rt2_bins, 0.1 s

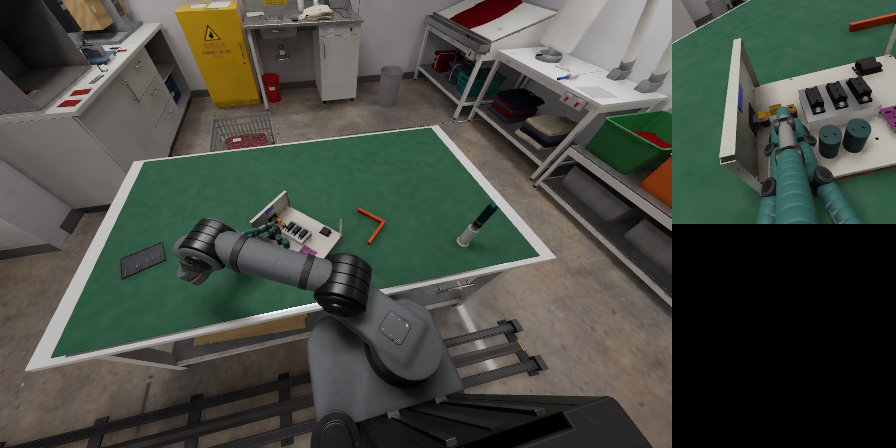R 565 284 72, 65 -66 -37, -49 -74 46, 9. Base. Camera 12 153 771, 58 -13 -80, -22 -98 0

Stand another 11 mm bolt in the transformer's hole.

0 127 127 127 127 126 128 242 128 128 128
